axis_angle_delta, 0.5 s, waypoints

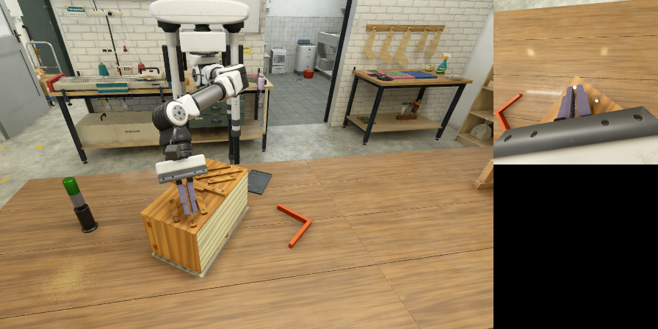R 1014 -62 972, 55 14 -83, 25 -97 0, 6. Base. Camera 1471 -6 1380, -83 14 -54, 16 99 2

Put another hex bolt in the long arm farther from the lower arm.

position: 0.2 0.0 -0.8; rotation: 0.42 0.80 0.43 0.1; gripper: 0.0
base: 0.0 0.0 0.0
